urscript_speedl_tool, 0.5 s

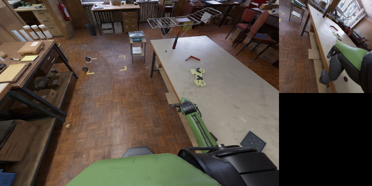R 326 667 353, 6 99 8, 45 -10 89, 30, tips 16 16 107, 16 78 108, 6 43 74, -10 40 66. Base. Head -5 54. Camera 1467, 0 81 59, 100 0 0

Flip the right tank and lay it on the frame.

speedl(in_tool([-0.047, -0.009, 0.002, 0.01, 0.00, 0.07]), a=5)
rq_move(176)
set_thumb([0.000, 0.000, 0.000])
set_index([0.000, 0.000, 0.000])
set_middle([0.000, 0.000, 0.000])
set_ring([0.000, 0.000, 0.000])
set_base([0.000, 0.000, -0.576])
set_head([0.00, 0.00])
